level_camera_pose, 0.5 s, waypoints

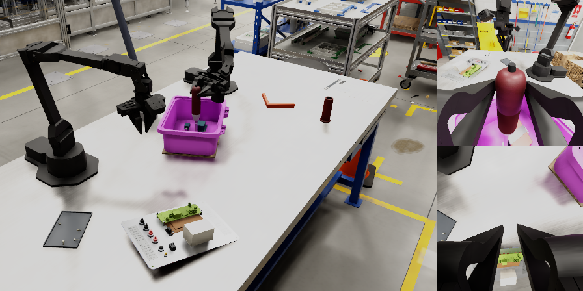R -218 650 1157, 2 100 -1, 78 -1 62, 18. L -64 628 1403, -60 24 -77, -79 -1 61, 35. Camera 852, 2 52 86, 100 -3 0
R445662539502600499578499562018 L484657601440524423421499561035

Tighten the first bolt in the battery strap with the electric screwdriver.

R445663539502600499578499562018 L484657601440524423421499561025
